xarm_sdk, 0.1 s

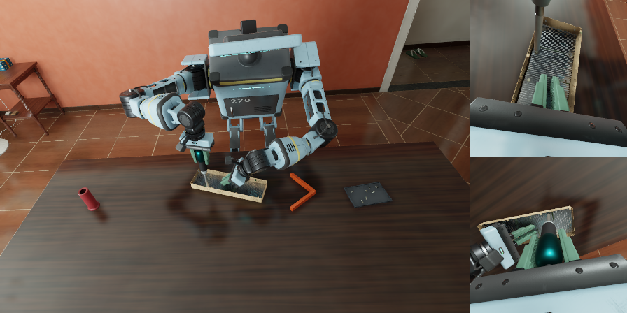R 515 -206 177, 1 0 -100, -27 -96 0, 34. L 502 -132 34, -19 -68 -71, -96 27 0, 8. Base. Camera 1240 -22 887, -72 -5 -69, 0 100 -8
right.set_servo_cartesian([514.7, -205.8, 177.5, -180.0, -0.6, -15.6])
right.set_gripper_position(265)
left.set_servo_cartesian([501.7, -132.5, 34.2, 179.6, -45.1, -105.3])
left.set_gripper_position(65)
base.move(0.0, 0.0, 0.0)

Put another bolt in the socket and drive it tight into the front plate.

right.set_servo_cartesian([513.6, -204.1, 189.5, -180.0, -0.7, -15.6])
right.set_gripper_position(152)
left.set_servo_cartesian([503.8, -116.5, 51.3, 176.5, -43.8, -101.2])
left.set_gripper_position(71)
